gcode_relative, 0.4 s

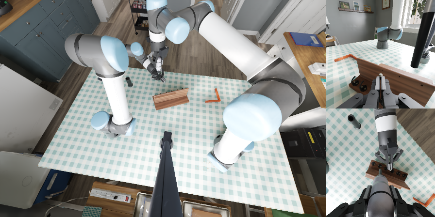R 419 114 368, 2 2 -100, 71 -70 0, 36. L 461 94 165, -57 -78 -27, -81 59 -1, 2. Camera -100 9 842, 42 6 -91, 15 -99 0

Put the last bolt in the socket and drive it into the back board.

T1 G91 G1 X28.7 Y-16.5 Z-6.2 A0.0 B-0.2 C3.2 S26.3
T2 G91 G1 X-3.9 Y23.8 Z-0.9 A-1.1 B1.1 C5.8 S0.0
